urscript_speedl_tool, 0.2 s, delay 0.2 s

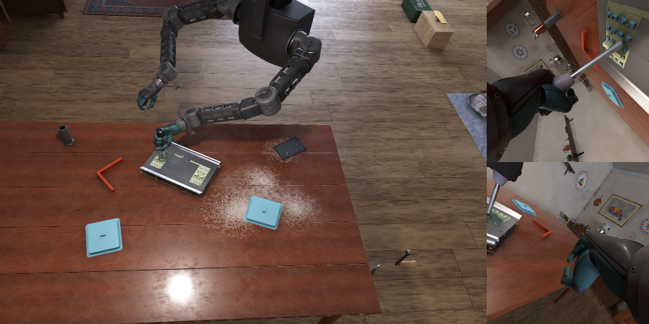R -385 1324 1277, -28 91 -32, -60 -42 -68, 3, tips 17 34 106, 18 60 108, 6 44 74, -10 40 66. L -266 1244 967, -17 6 -98, 98 -5 -18, 0, tips 36 -63 103, 20 -35 70, 6 -33 70, -9 -31 65. Base. Camera 1419, 6 80 59, 100 -8 0

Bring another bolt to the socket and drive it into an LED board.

speedl(in_tool([0.000, 0.000, 0.000, 0.00, 0.00, 0.00]), a=5) # right
rq_move(248) # right
set_thumb([0.000, 0.000, 0.000]) # right
set_index([0.000, 0.000, 0.000]) # right
set_middle([0.000, 0.000, 0.000]) # right
set_ring([0.000, 0.000, 0.000]) # right
speedl(in_tool([-0.001, -0.008, -0.003, 0.00, 0.00, 0.00]), a=5) # left
rq_move(255) # left
set_thumb([0.000, 0.000, 0.000]) # left
set_index([0.000, 0.000, 0.000]) # left
set_middle([0.000, 0.000, 0.000]) # left
set_ring([0.000, 0.000, 0.000]) # left
set_base([0.000, 0.000, 0.00])
